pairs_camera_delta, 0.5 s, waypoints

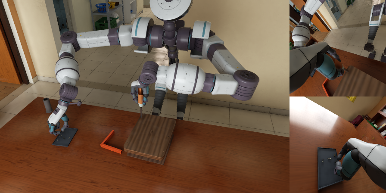R -497 210 1384, 2 83 56, -68 42 -60, 0, tips 24 44 133, 27 73 135, 9 55 92. L -24 25 1317, 3 86 50, 62 38 -69, 24, tips 28 -34 153, 32 -81 154, 9 -76 153. Base. Camera 971, -2 -83 -56

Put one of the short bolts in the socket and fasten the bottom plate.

R: position x=+0 y=+0 z=+0 thumb thumb_x=+0 thumb_y=+0 thumb_z=+0 index index_x=+0 index_y=+0 index_z=+0 middle middle_x=+0 middle_y=+0 middle_z=+0 | L: position x=+1 y=+4 z=+3 rotation rx=+0.2 ry=+0.7 rz=-0.3 grip=-14 thumb thumb_x=-6 thumb_y=-22 thumb_z=-6 index index_x=-1 index_y=+17 index_z=-5 middle middle_x=+0 middle_y=+6 middle_z=-3 | base forward=+0 left=+0 turn_left=+0.0
